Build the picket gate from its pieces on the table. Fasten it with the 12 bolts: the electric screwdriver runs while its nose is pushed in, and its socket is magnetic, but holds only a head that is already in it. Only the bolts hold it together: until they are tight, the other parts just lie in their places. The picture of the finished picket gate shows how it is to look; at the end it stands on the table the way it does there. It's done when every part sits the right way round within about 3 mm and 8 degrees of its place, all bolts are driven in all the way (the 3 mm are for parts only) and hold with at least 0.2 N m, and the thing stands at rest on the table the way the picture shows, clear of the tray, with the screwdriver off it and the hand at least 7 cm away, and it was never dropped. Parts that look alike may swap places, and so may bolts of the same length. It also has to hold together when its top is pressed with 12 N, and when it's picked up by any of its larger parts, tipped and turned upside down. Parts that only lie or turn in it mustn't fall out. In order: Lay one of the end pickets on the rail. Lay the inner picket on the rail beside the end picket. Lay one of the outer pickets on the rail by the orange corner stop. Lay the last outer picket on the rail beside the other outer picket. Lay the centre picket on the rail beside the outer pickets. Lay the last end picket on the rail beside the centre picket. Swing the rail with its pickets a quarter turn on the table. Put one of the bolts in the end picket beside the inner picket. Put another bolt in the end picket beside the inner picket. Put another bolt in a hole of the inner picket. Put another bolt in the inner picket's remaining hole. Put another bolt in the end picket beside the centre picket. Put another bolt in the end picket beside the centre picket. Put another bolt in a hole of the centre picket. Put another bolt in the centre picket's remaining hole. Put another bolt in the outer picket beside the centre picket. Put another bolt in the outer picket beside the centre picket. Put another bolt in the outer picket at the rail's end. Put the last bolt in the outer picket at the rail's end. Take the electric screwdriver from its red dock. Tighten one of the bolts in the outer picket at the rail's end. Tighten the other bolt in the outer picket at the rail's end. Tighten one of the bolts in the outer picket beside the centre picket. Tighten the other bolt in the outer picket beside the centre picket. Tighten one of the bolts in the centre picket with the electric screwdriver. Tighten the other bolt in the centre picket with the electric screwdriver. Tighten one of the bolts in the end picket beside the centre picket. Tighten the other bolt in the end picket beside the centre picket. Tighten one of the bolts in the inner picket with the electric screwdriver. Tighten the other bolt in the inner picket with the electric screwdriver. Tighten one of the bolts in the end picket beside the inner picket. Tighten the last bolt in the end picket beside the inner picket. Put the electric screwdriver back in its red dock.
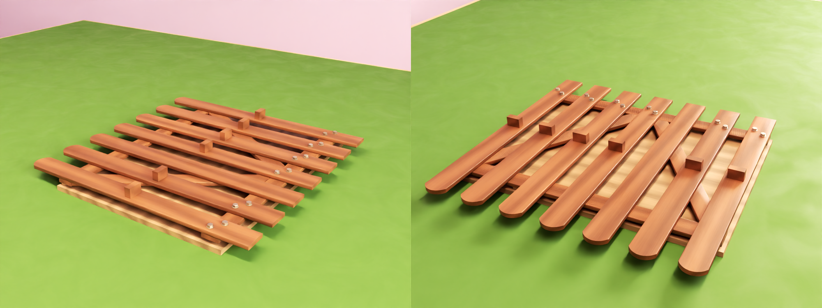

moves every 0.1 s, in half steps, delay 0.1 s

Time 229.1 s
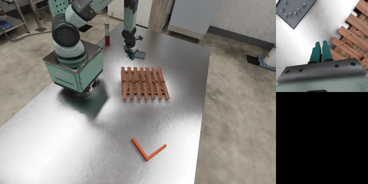C549 R511675483515597518577499436010e493541448

R494500519494462505500
R496502517494460505500
R496502517494462503500
R496502519494462503500
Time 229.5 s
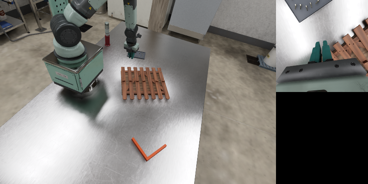C549 R509675486507598517592500460010e487540458

R498502518494462501500
R500500518496462500500
R498500518496462500500
R500500518496464500500
